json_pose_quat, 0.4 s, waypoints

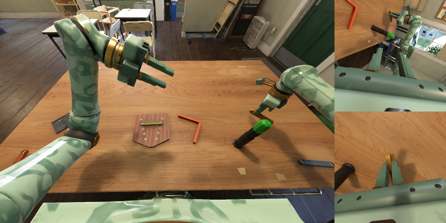R 498 -464 90, 1 3 -100, 70 -72 -2, 9. L 435 0 344, -5 -88 -46, 3 -47 88, 36. Base. Camera 165 -1 543, 60 -1 -80, -1 -100 0
{"right": {"position": [0.498, -0.464, 0.090], "rotation": [0.013, -0.926, -0.377, -0.009], "gripper": 0.009}, "left": {"position": [0.435, 0.000, 0.344], "rotation": [0.517, 0.856, 0.002, -0.030], "gripper": 0.036}, "base": [0.000, 0.000, 0.000]}

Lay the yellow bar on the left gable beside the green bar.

{"right": {"position": [0.481, -0.383, 0.139], "rotation": [0.047, -0.811, -0.582, -0.035], "gripper": 0.006}, "left": {"position": [0.435, -0.009, 0.349], "rotation": [0.536, 0.844, 0.003, 0.001]}}
